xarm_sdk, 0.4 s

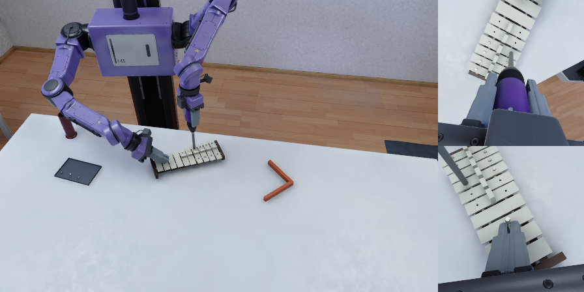R 565 144 48, 0 74 -67, 100 0 0, 2. L 498 252 183, 1 -1 -100, -81 -58 0, 37. Base. Camera 1466 341 1040, -70 1 -72, 2 100 -1
right.set_servo_cartesian([565.4, 143.6, 48.2, 179.6, -48.2, 90.2])
right.set_gripper_position(15)
left.set_servo_cartesian([498.5, 252.4, 183.2, -179.8, -1.2, -54.6])
left.set_gripper_position(335)
base.move(0.0, 0.0, 0.0)

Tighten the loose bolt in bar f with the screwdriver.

right.set_servo_cartesian([566.0, 143.6, 45.1, 179.8, -47.9, 90.0])
right.set_gripper_position(0)
left.set_servo_cartesian([499.6, 252.7, 179.4, -179.7, -1.2, -55.0])
left.set_gripper_position(246)
